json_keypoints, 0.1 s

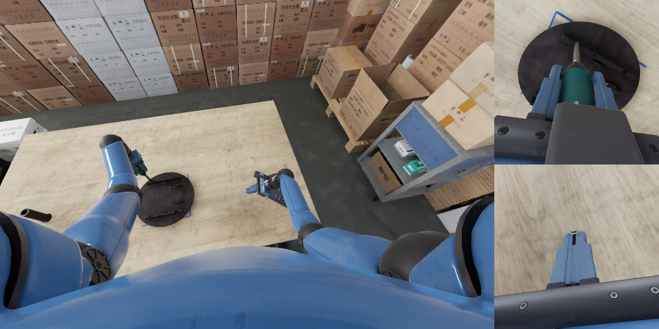R 461 -19 90, 0 72 -70, 100 0 0, 2. L 546 516 174, 1 0 -100, 50 -87 1, 36. Base. Camera 97 -2 993, 50 -1 -87, -2 -100 0
{"right": {"points": [460.5, -104.7, 174.0, 449.7, -18.6, 90.5, 471.4, -18.6, 90.5]}, "left": {"points": [544.7, 516.2, 294.0, 559.6, 491.5, 174.2, 531.4, 540.3, 173.9]}, "base": [0.0, 0.0, 0.000]}

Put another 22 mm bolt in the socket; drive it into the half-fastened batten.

{"right": {"points": [460.7, -104.5, 174.1, 450.5, -18.3, 90.5, 470.7, -18.3, 90.5]}, "left": {"points": [544.1, 510.3, 306.8, 555.8, 488.8, 187.1, 532.5, 529.2, 186.6]}, "base": [0.0, -0.2, 0.000]}
